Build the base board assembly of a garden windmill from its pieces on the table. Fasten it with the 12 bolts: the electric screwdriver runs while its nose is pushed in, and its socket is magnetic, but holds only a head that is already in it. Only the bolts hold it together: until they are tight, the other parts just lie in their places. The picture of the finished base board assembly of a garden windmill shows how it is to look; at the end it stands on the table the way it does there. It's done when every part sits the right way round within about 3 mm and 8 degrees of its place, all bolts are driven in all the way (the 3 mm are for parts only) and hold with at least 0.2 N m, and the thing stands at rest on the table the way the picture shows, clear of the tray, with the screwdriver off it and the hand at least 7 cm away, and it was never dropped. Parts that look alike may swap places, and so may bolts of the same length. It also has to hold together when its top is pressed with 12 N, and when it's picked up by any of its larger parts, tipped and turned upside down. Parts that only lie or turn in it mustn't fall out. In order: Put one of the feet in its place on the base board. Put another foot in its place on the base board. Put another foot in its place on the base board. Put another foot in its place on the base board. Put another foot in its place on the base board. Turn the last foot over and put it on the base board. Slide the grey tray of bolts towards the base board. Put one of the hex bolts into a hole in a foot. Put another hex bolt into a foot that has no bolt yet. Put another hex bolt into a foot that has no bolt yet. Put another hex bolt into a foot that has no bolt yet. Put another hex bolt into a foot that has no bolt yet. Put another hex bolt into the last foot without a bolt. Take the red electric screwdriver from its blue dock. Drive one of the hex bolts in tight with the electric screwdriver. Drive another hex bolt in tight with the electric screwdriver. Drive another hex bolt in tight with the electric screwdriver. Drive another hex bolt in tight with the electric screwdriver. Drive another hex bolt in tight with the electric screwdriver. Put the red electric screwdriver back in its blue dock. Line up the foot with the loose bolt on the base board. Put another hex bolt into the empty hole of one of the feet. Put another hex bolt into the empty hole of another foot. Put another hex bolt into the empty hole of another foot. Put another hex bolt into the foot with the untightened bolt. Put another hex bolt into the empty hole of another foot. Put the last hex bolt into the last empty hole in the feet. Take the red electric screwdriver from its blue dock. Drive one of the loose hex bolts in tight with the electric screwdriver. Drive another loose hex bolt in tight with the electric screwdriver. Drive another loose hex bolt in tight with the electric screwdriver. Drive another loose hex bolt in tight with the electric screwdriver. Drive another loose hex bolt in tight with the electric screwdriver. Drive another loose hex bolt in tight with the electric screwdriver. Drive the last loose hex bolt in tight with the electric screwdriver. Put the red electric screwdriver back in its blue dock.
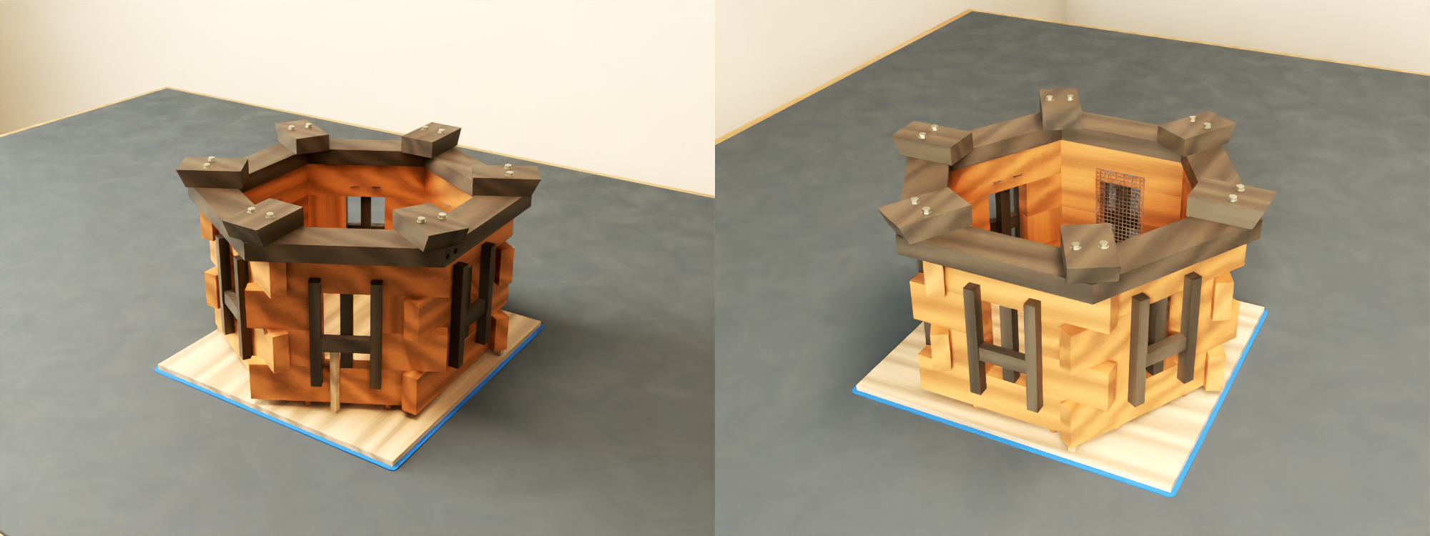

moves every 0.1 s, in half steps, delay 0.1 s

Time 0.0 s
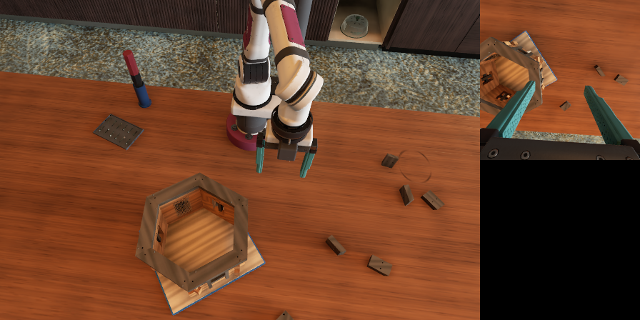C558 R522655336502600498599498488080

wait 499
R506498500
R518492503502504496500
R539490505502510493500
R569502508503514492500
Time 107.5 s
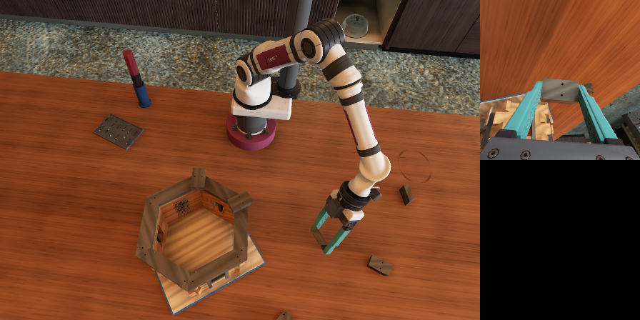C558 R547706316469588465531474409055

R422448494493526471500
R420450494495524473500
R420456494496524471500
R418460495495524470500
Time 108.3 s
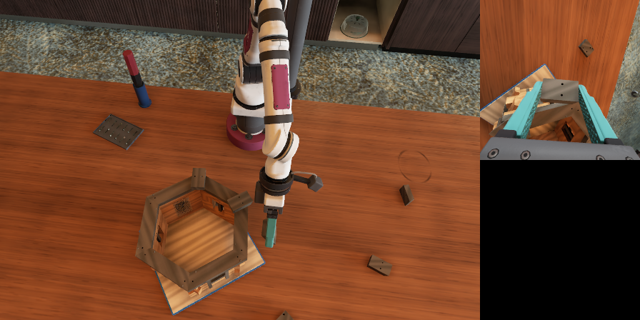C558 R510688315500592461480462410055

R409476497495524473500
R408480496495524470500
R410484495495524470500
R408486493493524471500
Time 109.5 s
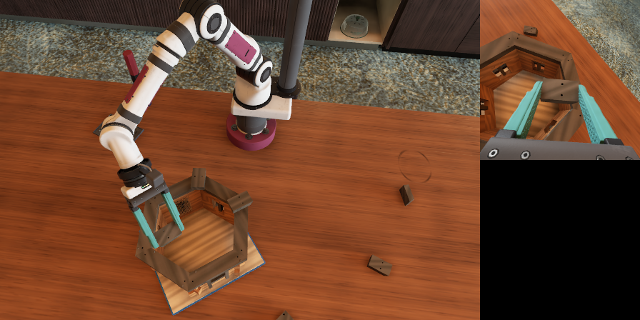C558 R454683310532574441421487440055

R435520475493524474500
R455526479494520478500
R477530489495512486500
R493526495498506491500
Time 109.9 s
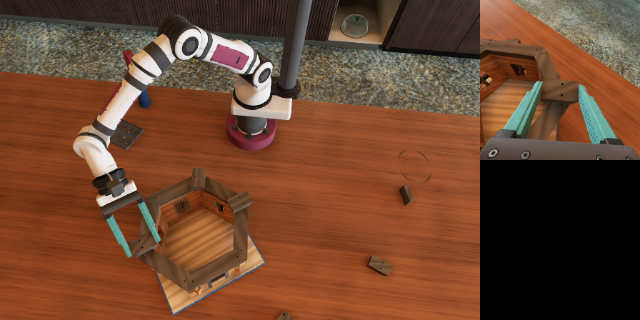C558 R444688306535566434413498451055

R501514499500504497500
hold
hold
R500502500
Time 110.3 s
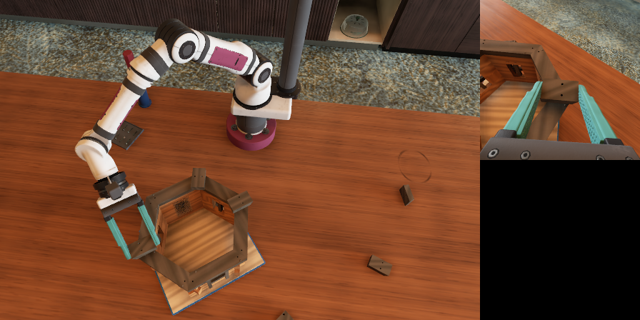C558 R444690306535566433412499453055

hold
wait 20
R500502500
R499510501
R499516501
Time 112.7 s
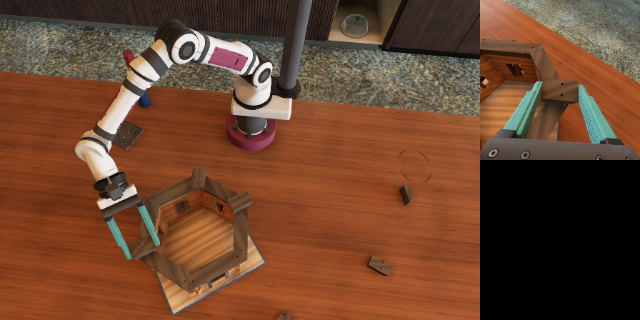C558 R444691306535566433412499453055

R499516501501500499500
R500514500
R500512500
R500510500
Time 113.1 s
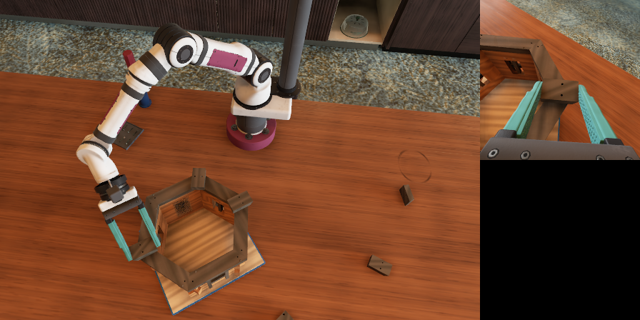C558 R444694306535566434412500453055

R500508500
R500506500500500500519
hold
hold
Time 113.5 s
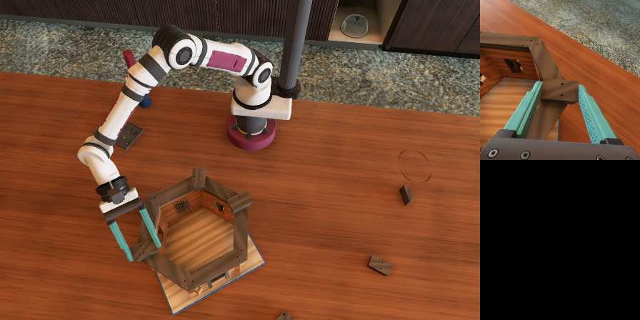C558 R444695306535566434412500453056

hold
hold
hold
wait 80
R499492501
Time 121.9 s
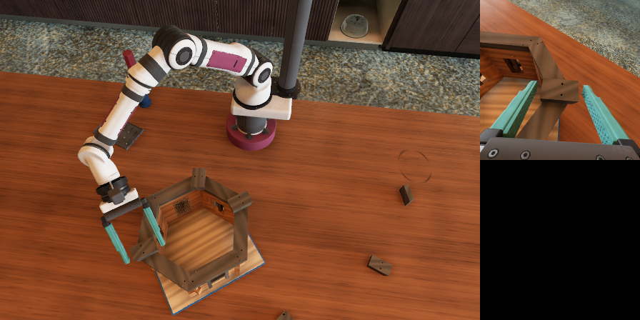C558 R444695306535566434412500453074

R495478507
R501466513501498501500
R516460518504494504500
R543462521507492507500
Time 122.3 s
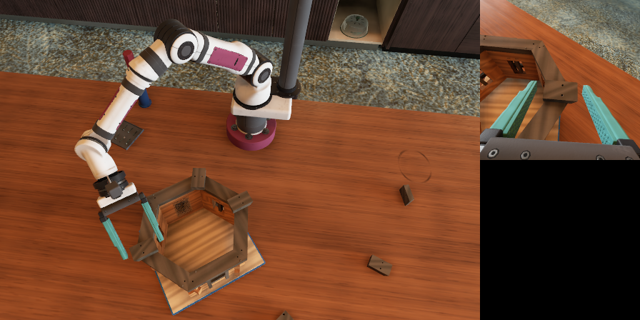C558 R444689309535567435413499451074

R574472520509490508500
R595484517509490508500
R606492511509490508500
R609498505511488509484
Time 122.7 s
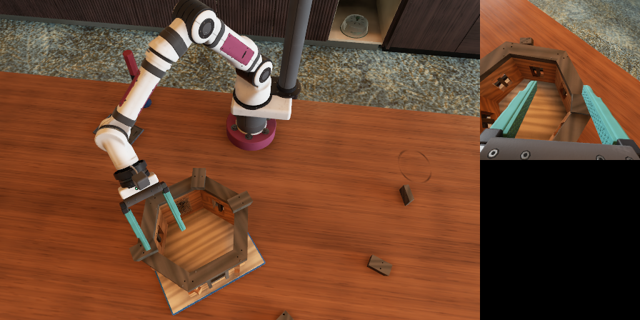C558 R459685312535572440415497447074

R609502502511488509500
R608506501509488508500
R606510499509490508500
R604512496509490508500
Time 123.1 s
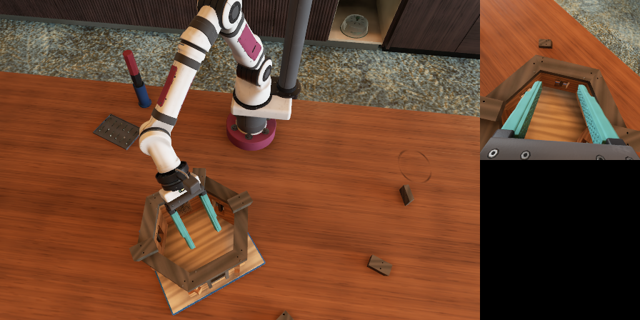C558 R481686312533579448420495441058

R604514493509490508500
R602516492509490508500
R605518492509490508500
R605520492508490506500
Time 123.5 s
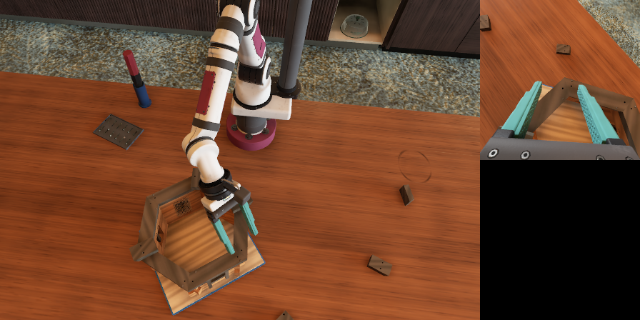C558 R502688310531584456424494436058

R604522493508490506500
R601524493508490506500
R602524492508490506500
R602526495509490508500
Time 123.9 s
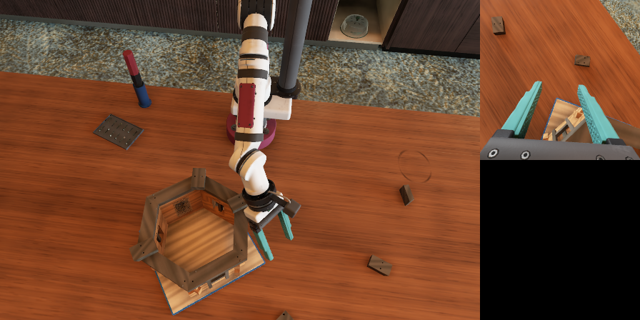C558 R523693309528588463429494430058

R601528496509490508500
R601530496508490506500
R601532496508490506500
R602534498508490506500
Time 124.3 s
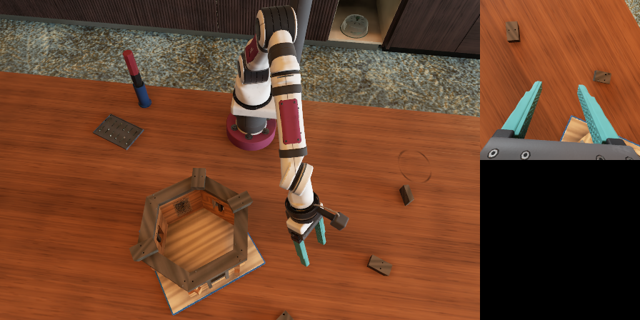C558 R544699308525592471434494425058

R601536499508490506500
R599538500508492506500
R599540503509492508500
R596544506509490508500
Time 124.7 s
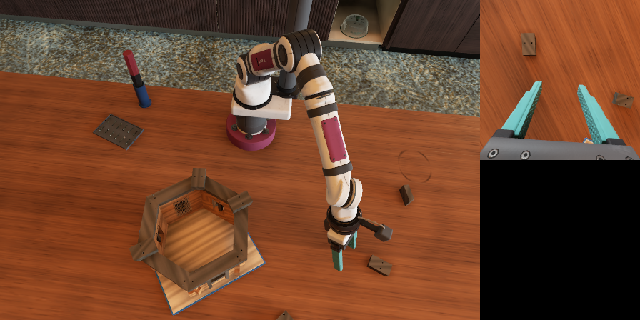C558 R564706308521596479439496421058

R596546509508490506500
R590548511507490507500
R581548513507490507500
R566546511507492505500
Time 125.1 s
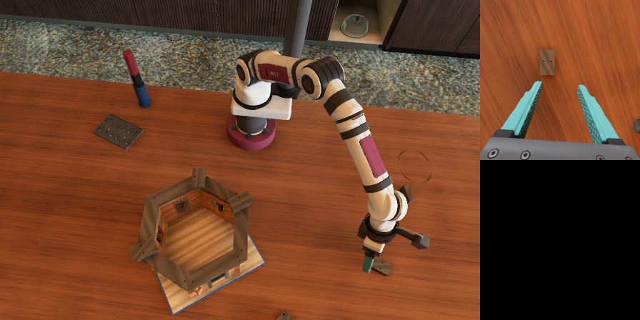C558 R585716310514598487446497416058

R546542507505492503500
R527532506504494502500
R513518502
R504506502500500500500
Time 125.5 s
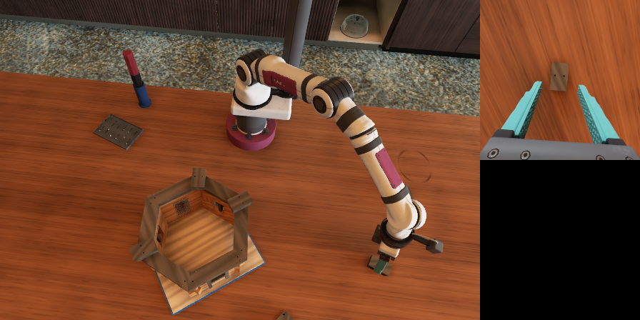C558 R591722311513599491449499414058

hold
R500500500
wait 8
R501508499
R504522499
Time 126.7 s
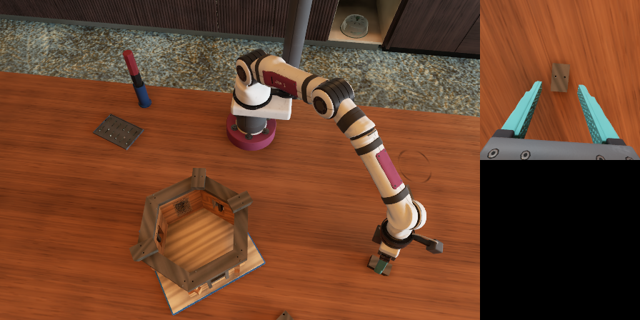C558 R591723311512599491449499414058

R506536498
R507542496
R507542496
R504532496
